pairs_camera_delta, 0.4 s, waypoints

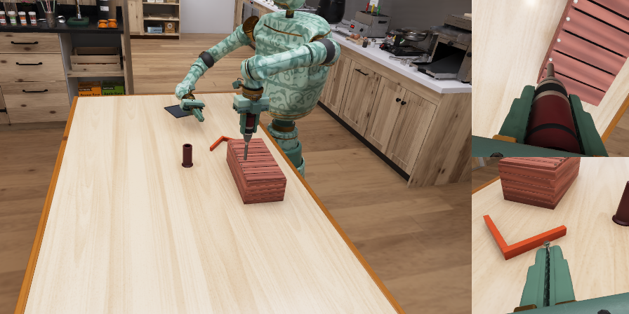R -165 -182 1711, 49 71 -51, -75 5 -66, 2. L 43 -94 1230, -8 86 51, 92 -14 37, 33. Base. Camera 1575, 7 -86 -51

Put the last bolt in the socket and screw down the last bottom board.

R: position x=+39 y=+20 z=-56 rotation rx=-7.5 ry=+13.2 rz=-17.1 grip=+2 | L: position x=+0 y=-1 z=+0 grip=-33 | base forward=+0 left=+0 turn_left=+0.0
